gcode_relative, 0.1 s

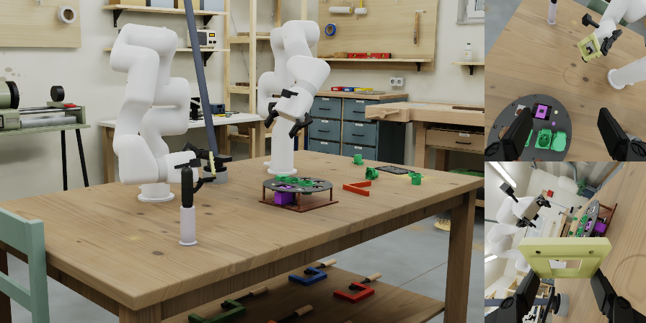R 311 -308 146, 27 96 -1, 32 -10 -94, 73. L 410 -79 257, -8 -67 -74, -94 -19 28, 89. Camera 1681 -1496 498, -70 69 -18, 70 72 0

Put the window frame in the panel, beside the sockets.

T1 G91 G1 X7.6 Y17.0 Z4.3 A1.8 B-4.4 C1.4 S63.4
T2 G91 G1 X-1.0 Y-3.0 Z3.6 A-0.2 B1.0 C2.7 S88.8
